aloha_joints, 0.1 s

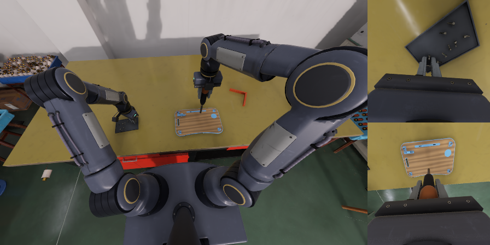R joints -34 21 -19 93 -13 73 20, 444 -140 277, 0 0 -100, 0 -100 0, 34. L joints 4 46 -12 93 -18 38 -31, 499 292 15, 0 0 -100, 54 84 0, 11. Torso joints 481. Base. Camera 40 -6 719, 51 -5 -86, -9 -100 0
[0.071, 0.809, -0.210, 1.630, -0.317, 0.659, -0.532, 0.10, -0.601, 0.375, -0.339, 1.616, -0.225, 1.275, 0.356, 0.31, 0.481, 0.000, 0.000, 0.000]

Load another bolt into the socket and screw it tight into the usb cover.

[0.072, 0.811, -0.210, 1.630, -0.318, 0.658, -0.532, 0.08, -0.603, 0.375, -0.339, 1.614, -0.227, 1.279, 0.359, 0.22, 0.481, 0.000, 0.000, 0.000]
